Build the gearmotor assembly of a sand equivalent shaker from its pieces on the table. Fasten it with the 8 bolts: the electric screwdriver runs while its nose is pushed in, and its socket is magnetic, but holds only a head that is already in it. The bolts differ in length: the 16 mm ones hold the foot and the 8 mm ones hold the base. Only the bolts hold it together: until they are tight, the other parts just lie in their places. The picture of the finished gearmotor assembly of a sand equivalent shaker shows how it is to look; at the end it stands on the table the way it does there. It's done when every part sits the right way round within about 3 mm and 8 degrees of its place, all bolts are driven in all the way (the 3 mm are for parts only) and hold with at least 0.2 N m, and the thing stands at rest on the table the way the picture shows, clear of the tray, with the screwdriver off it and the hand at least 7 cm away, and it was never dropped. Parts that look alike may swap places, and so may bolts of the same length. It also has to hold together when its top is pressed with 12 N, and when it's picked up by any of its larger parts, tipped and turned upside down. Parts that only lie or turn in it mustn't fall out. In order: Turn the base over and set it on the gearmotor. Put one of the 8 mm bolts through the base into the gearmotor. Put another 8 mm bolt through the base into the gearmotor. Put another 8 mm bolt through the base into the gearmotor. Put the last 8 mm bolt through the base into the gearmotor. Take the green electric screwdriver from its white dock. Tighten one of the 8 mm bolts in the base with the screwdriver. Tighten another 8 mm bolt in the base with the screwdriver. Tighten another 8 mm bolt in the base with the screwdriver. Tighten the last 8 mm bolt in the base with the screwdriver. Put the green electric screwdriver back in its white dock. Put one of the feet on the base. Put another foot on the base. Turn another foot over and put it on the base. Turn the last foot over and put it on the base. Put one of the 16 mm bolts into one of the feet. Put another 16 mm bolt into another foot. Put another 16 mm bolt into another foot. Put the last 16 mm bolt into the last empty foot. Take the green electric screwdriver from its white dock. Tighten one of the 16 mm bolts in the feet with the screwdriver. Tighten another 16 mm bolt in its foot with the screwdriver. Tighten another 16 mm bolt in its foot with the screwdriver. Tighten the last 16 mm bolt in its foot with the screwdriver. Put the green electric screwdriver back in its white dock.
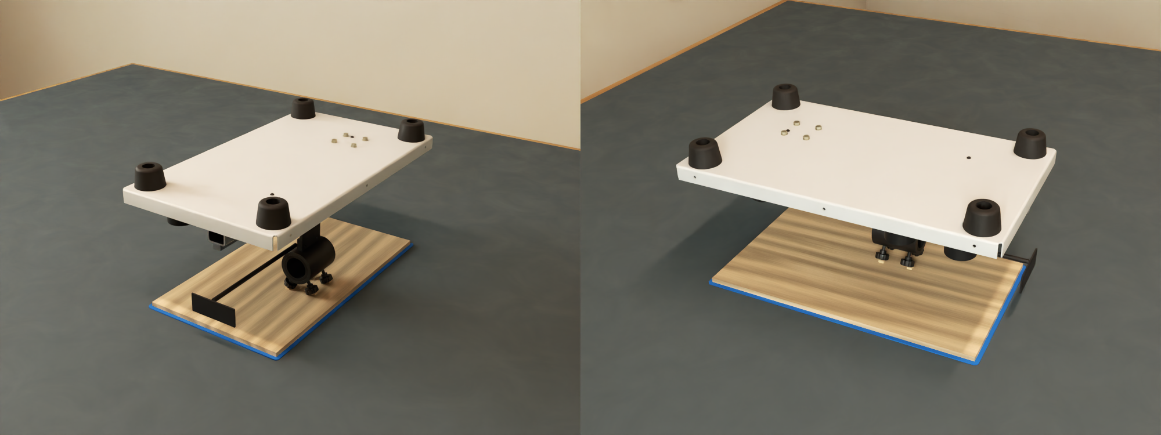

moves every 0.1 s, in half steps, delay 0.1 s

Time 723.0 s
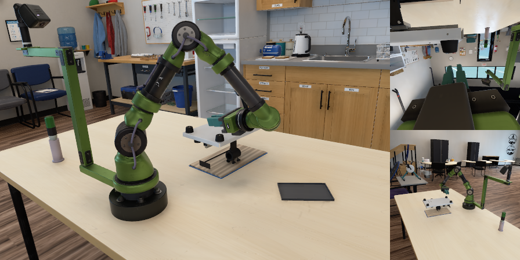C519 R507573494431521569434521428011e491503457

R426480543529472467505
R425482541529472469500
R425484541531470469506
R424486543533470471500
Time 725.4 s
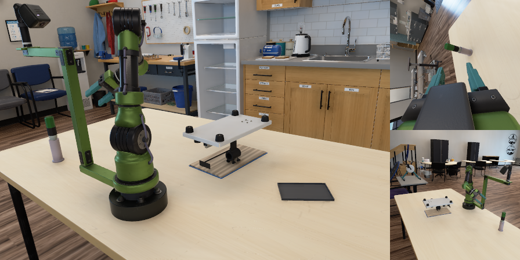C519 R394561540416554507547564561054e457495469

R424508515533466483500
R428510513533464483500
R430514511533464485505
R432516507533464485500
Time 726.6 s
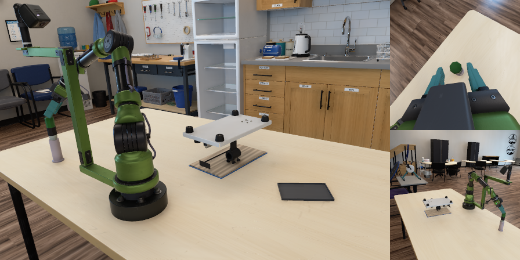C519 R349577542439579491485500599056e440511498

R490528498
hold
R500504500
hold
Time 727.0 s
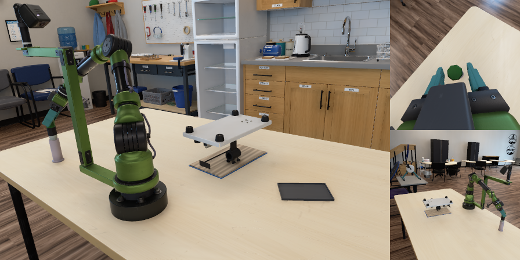C519 R348582542439579491485499599056e439512499

hold
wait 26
R500502500
R496510500
R494518498
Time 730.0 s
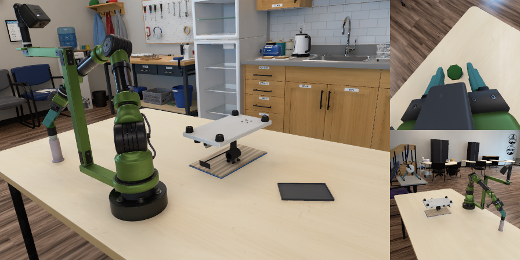C519 R348583542439579491485499599056e439513499

R492522498
R492522498500502500500
R492520498
R494516498
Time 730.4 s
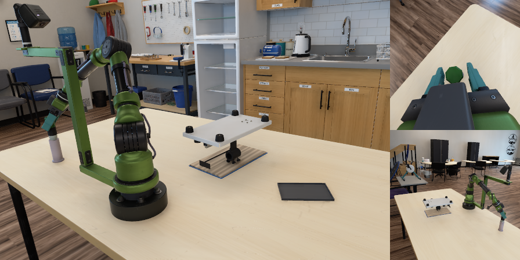C519 R346588542439579492486499599056e438514501

R496512500
R498508500
hold
hold
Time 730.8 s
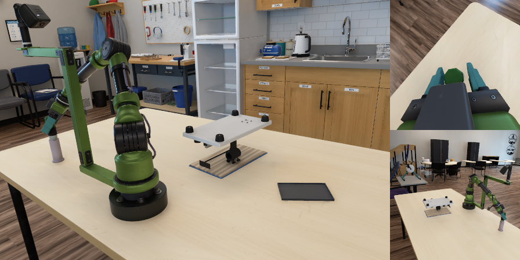C519 R345590541439579492486499599056e437515502

R500500500498500500460
R500500500498500500460
R500500500500500500460
hold
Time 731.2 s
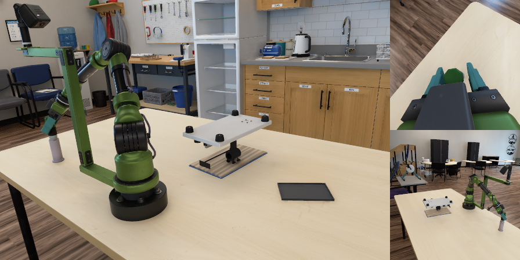C519 R345590541439578491486500599056e437515502

hold
R500500500500500500460
R500500500500500500490
R500500500500500500490
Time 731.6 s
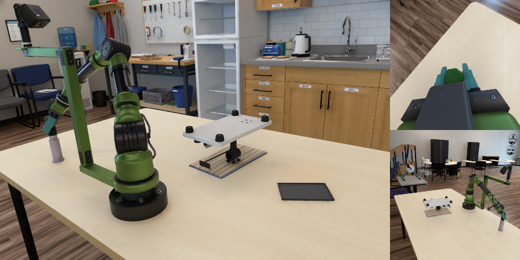C519 R345590541439579491486500599036e437515502

R500500500500500500490
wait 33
R500496500
R500484500
R500462500
R500434500
R500412500
R500402500
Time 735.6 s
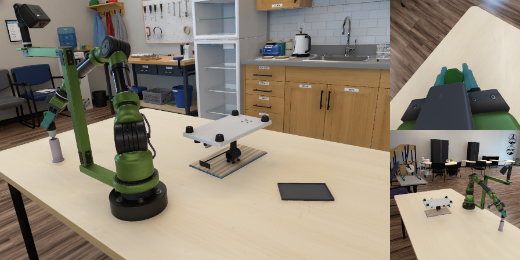C519 R345580541439579491486500599036e438512497

R508406500
R532424501502502500500
R560446504502504498500
R584464505502506496500
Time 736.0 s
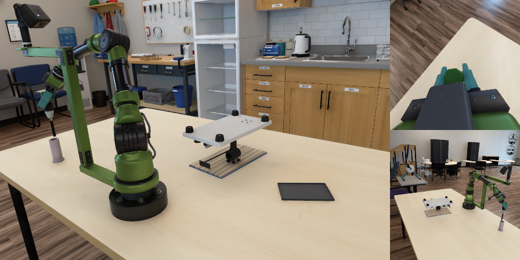C519 R350561541439579493487499599036e442506491

R598474506502508494500
R602484510502512492500
R603492512502516492500
R604496510500518492500
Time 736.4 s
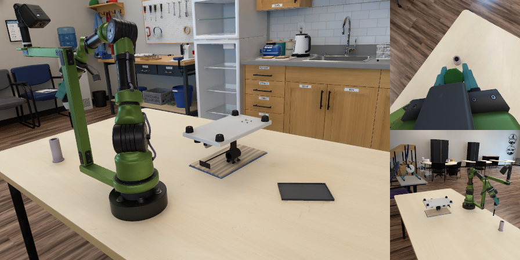C519 R371556543442582499494498600036e450499480

R606496506498522492500
R606494502496524492500
R606494500494526492500
R604490498492530494500
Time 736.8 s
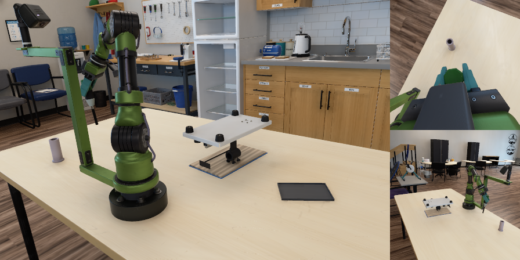C519 R394555545447585507511499599036e454495468

R604486498492532494500
R604486494492534494500
R604484492492536496500
R604484490492538496500
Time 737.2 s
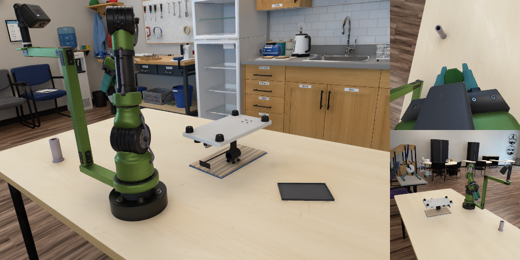C519 R420552543453587515539505592036e453493457

R604482486492538496500
R603482482494540496500
R603484480496542496500
R601484476496544496500
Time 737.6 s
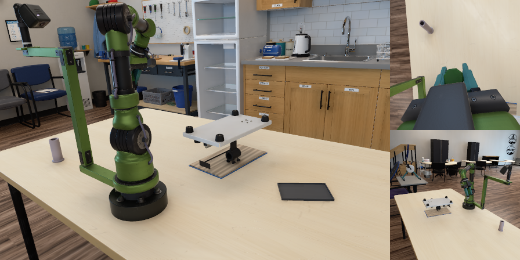C519 R440548541460589523562507578036e450493449

R601482472498546498500
R601484468502546498500
R599486464506548498500
R597488458510548498500
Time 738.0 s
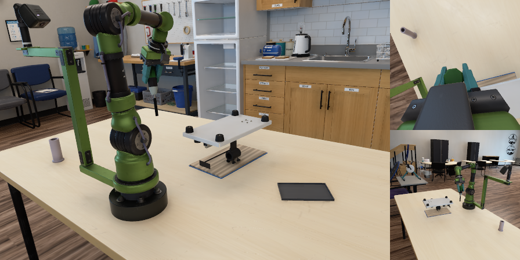C519 R462545534472589535585506553036e446493441

R594492454514548497500e470510455
R590498453518548497500
R582504453520544499500
R567512460518536499500
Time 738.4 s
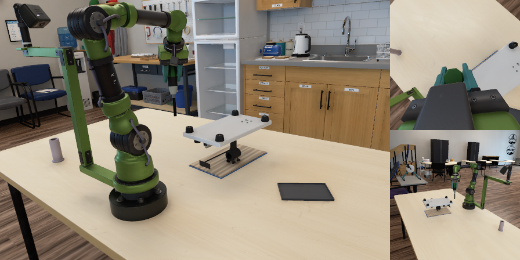C519 R483544524489584553598501519036e438496432

R547518468514524499500
R525520481508514500500
R512520492504508500500
R504516496
